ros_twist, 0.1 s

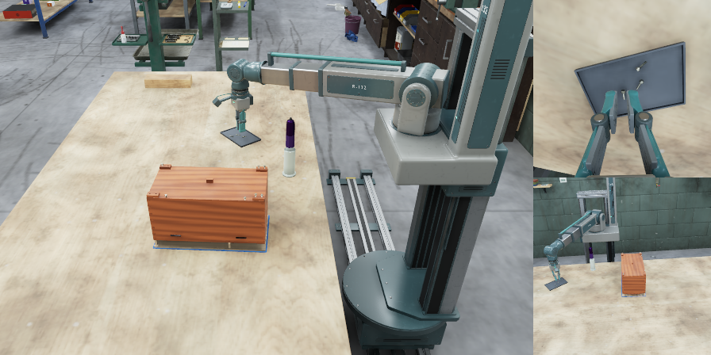R 624 -283 52, 0 0 -100, 43 -90 0, 11. Base. Camera 527 1374 899, 0 -84 -55, -100 0 0

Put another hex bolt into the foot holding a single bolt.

twist: {linear: {x: 0.000, y: 0.000, z: -0.030}, angular: {x: 0.01, y: 0.00, z: 0.04}}
gripper: {position: 0.011}
cmd_vel: {linear: {x: 0.000, y: 0.000}, angular: {z: 0.00}}
